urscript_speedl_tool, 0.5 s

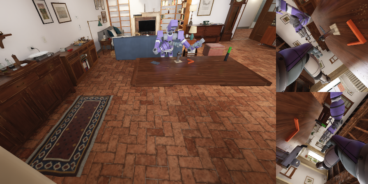R 687 578 2024, 16 7 -99, 99 -2 16, 26, tips 15 19 125, 15 75 125, 6 44 74, -10 40 66. L 936 581 1957, -23 14 -96, 96 -13 -25, 80, tips 15 1 124, 21 -94 126, 4 -94 125, -13 -95 121. Base. Camera 1571, -3 59 81, 100 5 0

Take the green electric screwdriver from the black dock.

speedl(in_tool([0.000, 0.000, 0.000, 0.00, 0.00, 0.00]), a=5) # right
rq_move(187) # right
set_thumb([0.000, 0.000, 0.000]) # right
set_index([0.000, 0.000, 0.000]) # right
set_middle([0.000, 0.000, 0.000]) # right
set_ring([0.000, 0.000, 0.000]) # right
speedl(in_tool([0.000, 0.000, 0.000, 0.00, 0.00, 0.00]), a=5) # left
rq_move(42) # left
set_thumb([0.000, 0.000, 0.000]) # left
set_index([0.000, 0.000, 0.000]) # left
set_middle([0.000, 0.000, 0.000]) # left
set_ring([0.000, 0.000, 0.000]) # left
set_base([-0.011, 0.114, 0.000])
